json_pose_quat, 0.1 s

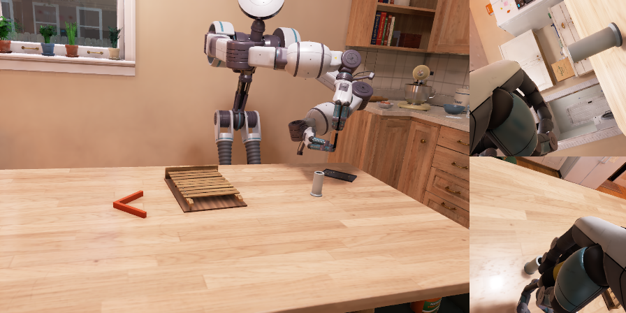R 780 136 270, -14 4 -99, 77 -62 -13, 20, tips 22 39 153, 34 78 154, 9 80 154. L 784 136 166, 77 64 -7, -64 75 -17, 0, tips 26 -49 133, 28 -64 135, 9 -56 80. Base. Camera 2050 -702 539, -91 30 -29, 29 96 8
{"right": {"position": [0.780, 0.136, 0.270], "rotation": [0.048, -0.900, -0.430, 0.056], "gripper": 0.020, "thumb": [0.022, 0.039, 0.153], "index": [0.034, 0.078, 0.154], "middle": [0.009, 0.080, 0.154]}, "left": {"position": [0.784, 0.136, 0.166], "rotation": [0.658, -0.308, 0.665, 0.173], "gripper": 0.000, "thumb": [0.026, -0.049, 0.133], "index": [0.028, -0.064, 0.135], "middle": [0.009, -0.056, 0.080]}, "base": [0.000, 0.000, 0.000]}

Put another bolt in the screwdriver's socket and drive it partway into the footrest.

{"right": {"position": [0.780, 0.136, 0.268], "rotation": [0.047, -0.900, -0.431, 0.054], "gripper": 0.005, "thumb": [0.023, 0.063, 0.144], "index": [0.032, 0.070, 0.152], "middle": [0.008, 0.067, 0.149]}, "left": {"position": [0.783, 0.135, 0.168], "rotation": [0.658, -0.308, 0.666, 0.172], "thumb": [0.024, -0.052, 0.131], "index": [0.029, -0.061, 0.134]}}
